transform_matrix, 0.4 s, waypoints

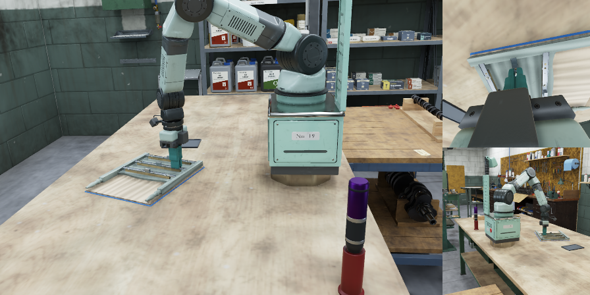R 403 13 801, 0 0 -100, 34 94 0, 5. Camera 81 1213 1284, 13 -93 -33, -99 -12 -5
matrix: -0.940 0.340 0.000 0.403 0.340 0.940 0.001 0.013 0.000 0.001 -1.000 0.801; gripper: 0.005

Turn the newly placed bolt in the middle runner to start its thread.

matrix: -0.704 0.710 0.002 0.403 0.710 0.704 0.001 0.013 0.000 0.002 -1.000 0.800; gripper: 0.006
